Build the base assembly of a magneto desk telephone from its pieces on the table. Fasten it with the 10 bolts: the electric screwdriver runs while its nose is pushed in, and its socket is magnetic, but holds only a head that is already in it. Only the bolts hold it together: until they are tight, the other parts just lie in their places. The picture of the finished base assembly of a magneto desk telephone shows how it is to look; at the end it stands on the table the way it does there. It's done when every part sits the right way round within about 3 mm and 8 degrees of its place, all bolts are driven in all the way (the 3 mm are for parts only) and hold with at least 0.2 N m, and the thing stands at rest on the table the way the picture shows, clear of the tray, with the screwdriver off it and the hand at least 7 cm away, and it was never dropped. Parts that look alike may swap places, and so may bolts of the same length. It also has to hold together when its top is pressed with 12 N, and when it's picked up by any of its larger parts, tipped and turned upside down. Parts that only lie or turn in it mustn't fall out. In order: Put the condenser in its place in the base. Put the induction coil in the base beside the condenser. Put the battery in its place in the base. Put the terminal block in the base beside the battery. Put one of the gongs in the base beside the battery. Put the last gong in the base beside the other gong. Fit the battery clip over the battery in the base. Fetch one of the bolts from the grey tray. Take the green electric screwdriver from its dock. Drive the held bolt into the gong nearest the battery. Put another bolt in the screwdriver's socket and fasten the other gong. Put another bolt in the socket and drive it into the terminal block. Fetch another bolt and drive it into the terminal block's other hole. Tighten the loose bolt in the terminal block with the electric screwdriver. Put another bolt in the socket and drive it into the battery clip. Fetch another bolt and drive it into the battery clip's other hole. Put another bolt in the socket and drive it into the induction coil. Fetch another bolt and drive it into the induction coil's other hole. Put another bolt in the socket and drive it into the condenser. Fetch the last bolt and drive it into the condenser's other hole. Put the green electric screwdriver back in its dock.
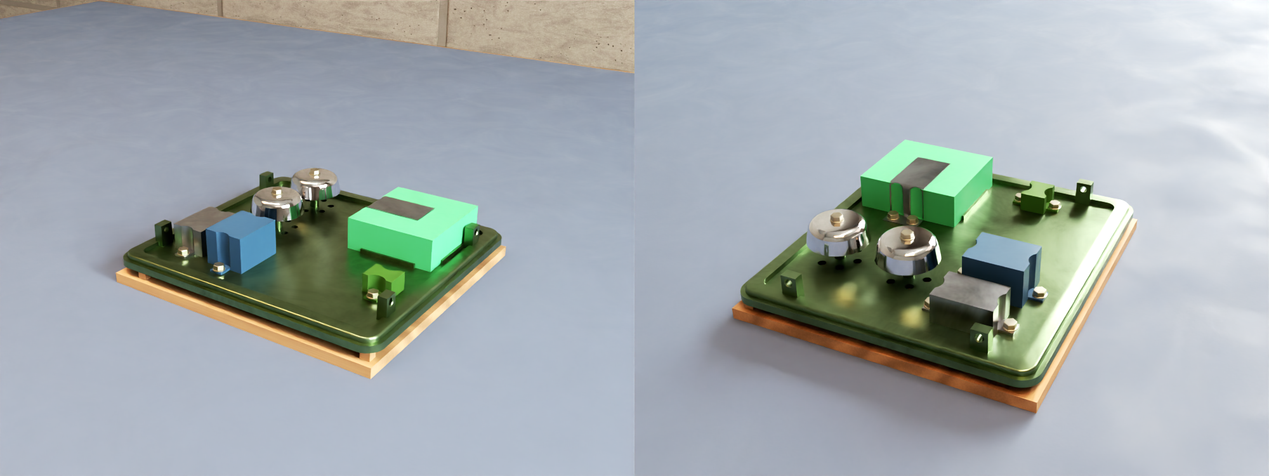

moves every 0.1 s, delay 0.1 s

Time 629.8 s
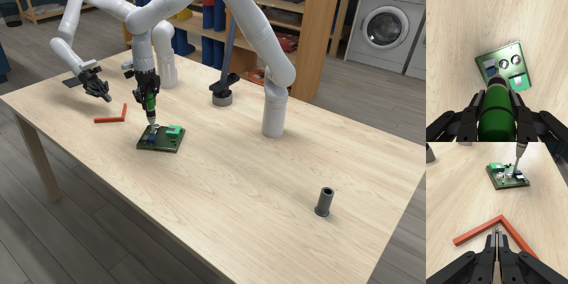C538 R383687573570555455452490413002e347591667 L439663522500600500550500587039e510549517

R537494460495508487500e487528492
R536494462495508487500
R534495464495507488500
R531496467496507489500 L500504500
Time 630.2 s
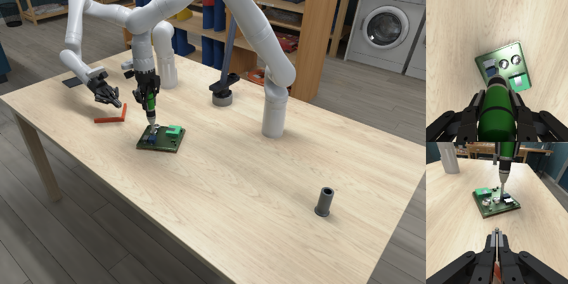C538 R399684556574538445442496419002e342602663 L439663522500600500550500587039e510549517

R525496472497506491500
R519497478498505493500
R512498485498504496500 L500503499
R508499491498502497500
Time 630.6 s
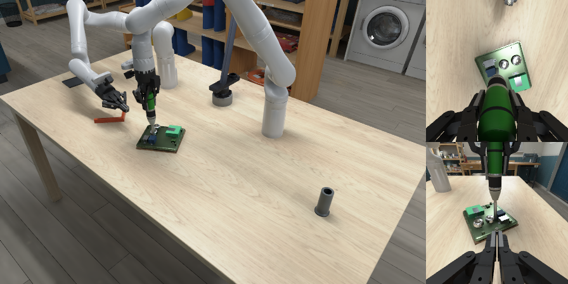C538 R408682545574527438436501424002e338615659 L439664522500600500550500587039e510549517

R503500496499501499500
hold
R500500500 L500502499
L500500500
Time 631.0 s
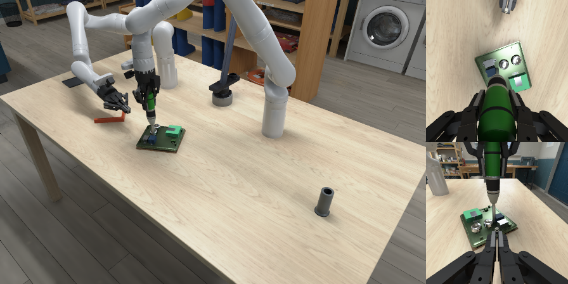C538 R410682544573525437435501424002e337619659 L439664522500600500550500587039e510549517

L500499500
L500499500
hold
hold
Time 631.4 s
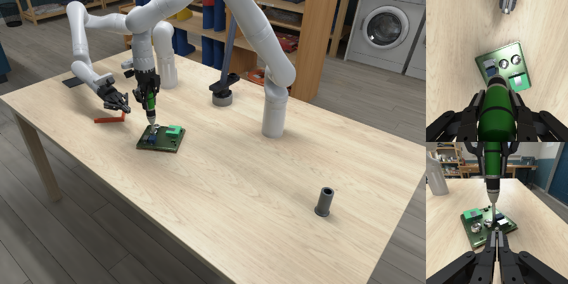C538 R410682544573525437435501424002e337619659 L439663522500600500550500587039e510549517

hold
hold
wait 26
L500500500499497500500
L500499500499496500500
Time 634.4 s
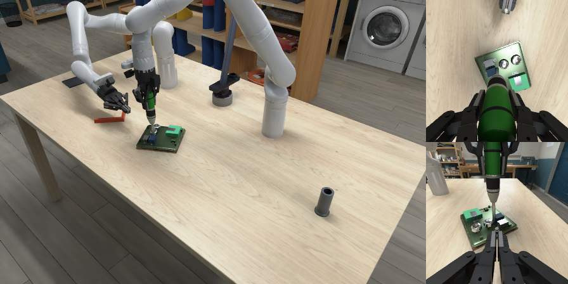C538 R410682544573525437435501424002e337619659 L439663522500600500549500587039e510549517

hold
L500498499500499500500
hold
L500496499
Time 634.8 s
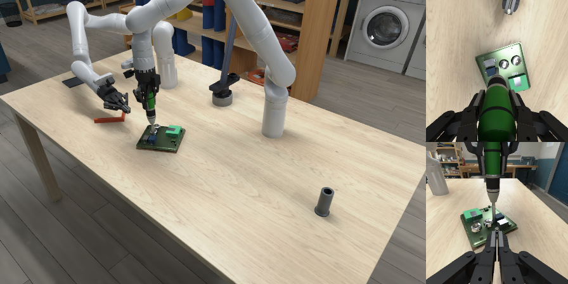C538 R410682544573525437435501424002e337619659 L439663522500600500546500589039e510548518

L500495500
L500492500
L499490500
L499489500
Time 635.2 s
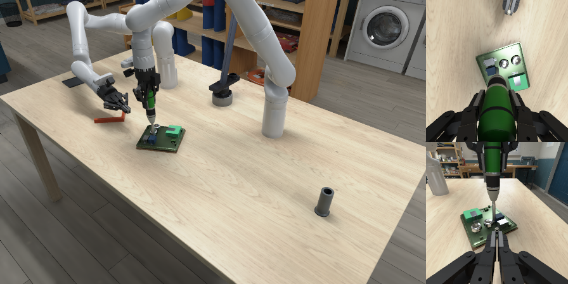C538 R410682544573525437435501424002e337619659 L439661522500600500546500589039e511548518

L500486500
L500483500
L500482500
L500486501
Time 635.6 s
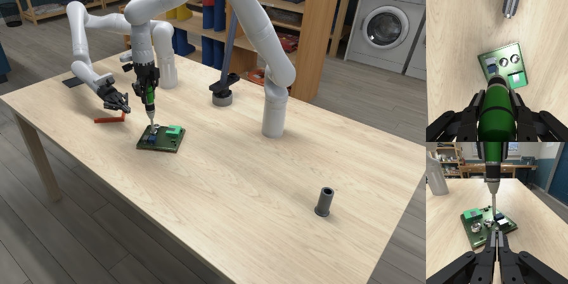C538 R410682544573525437435501424002e337619659 L439655522500600500546500589039e513547518

L500492500
hold
L500499500
hold
hold
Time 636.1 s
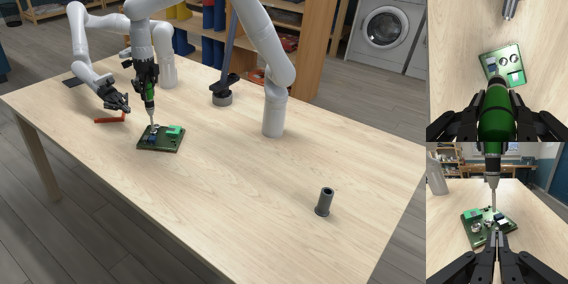C538 R410682544573525437435501424002e337619659 L439653522500600500546500589039e514546519

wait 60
L499498500
L495495503500502500500
L491492507500503500500
L485487513500505500500
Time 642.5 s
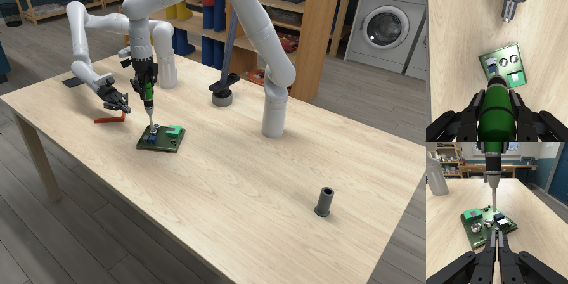C538 R410682544573525437435501424002e337619659 L438652523500600500548500588039e513547519

L478482516500507500500
L472476521500509500500
L469475523500510500500
L469475524500510500500
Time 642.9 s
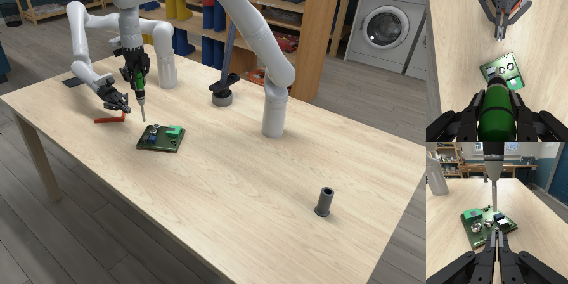C538 R410682544573525437435501424002e337619659 L428644530500600500557500582039e507550521

L470476523500510500500
L473479521500509501500
L477484518500507501500
L483495512500505501500
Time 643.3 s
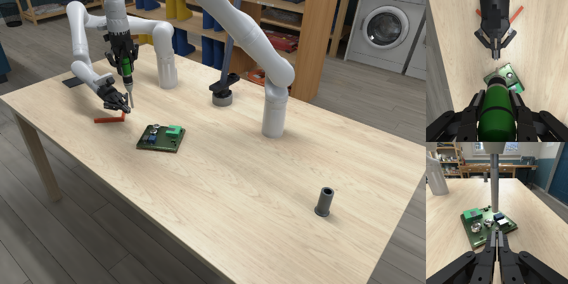C538 R410682544573525437435501424002e337619658 L416635539500600500568500573039e495558526

L489506507500503500500
L495510503
L498508502
R500499500
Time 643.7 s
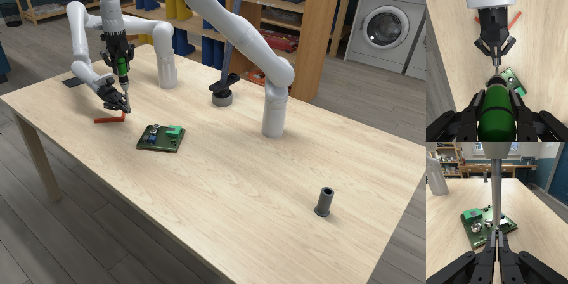C538 R410682544573525437435501424002e337619659 L413637542500600500571500571039e490563529

hold
hold
hold
hold
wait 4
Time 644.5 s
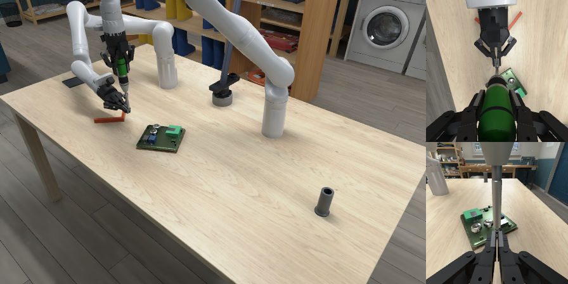C538 R410682544573525437435501424002e337618659 L412637542500600500570500571039e490563529

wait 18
L501499500
L501500500
L500500500
L500500500
L500501500
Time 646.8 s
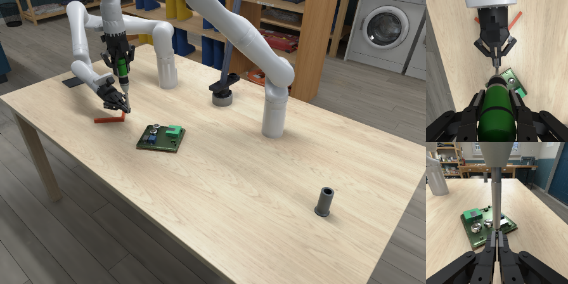C538 R410682544573525437435501424002e337619659 L413638542500600500570500571039e490562529

L500501500
L500501500
L500500500500496500500
L500500500500494500500
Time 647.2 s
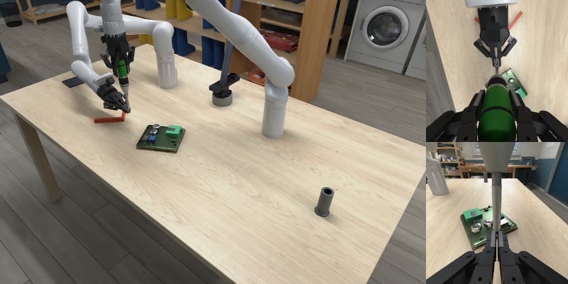C538 R410682544573525437435501424002e337618659 L412639542500600500570500571039e490562529

L500500500500502500500
L500499500500511500500
L500500500500507500500
L500500500500498500500
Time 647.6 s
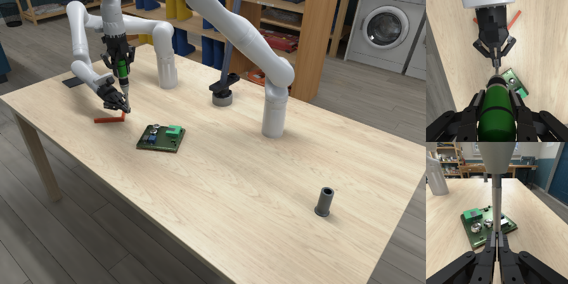C538 R410682544573525437435500424002e337618659 L412639542499600500574500568039e490562528

L501499500500495500500
hold
L500499500
hold
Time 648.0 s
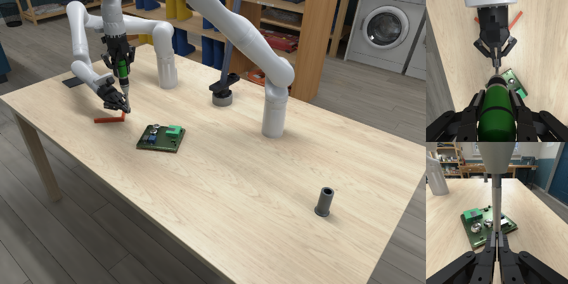C538 R410682544573525437435501424002e337618659 L413639542499600500570501571039e491562528

hold
hold
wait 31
R500500500500500500514
R500500500500500500503
